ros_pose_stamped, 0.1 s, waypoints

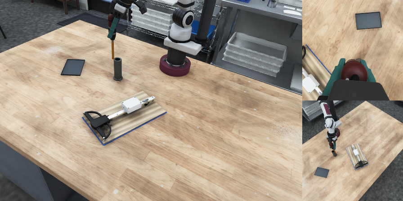R 305 -194 1020, 15 -33 -93, -93 -38 -1, 32. Camera 1030 378 1448, -68 -33 -66, -50 86 8
pose: {position: {x: 0.3053, y: -0.1939, z: 1.0204}, orientation: {x: 0.815, y: -0.549, z: 0.157, w: 0.097}}
gripper: {position: 0.0324}

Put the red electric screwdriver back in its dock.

pose: {position: {x: 0.2743, y: -0.2001, z: 1.0154}, orientation: {x: 0.776, y: -0.603, z: 0.144, w: 0.113}}
gripper: {position: 0.0224}
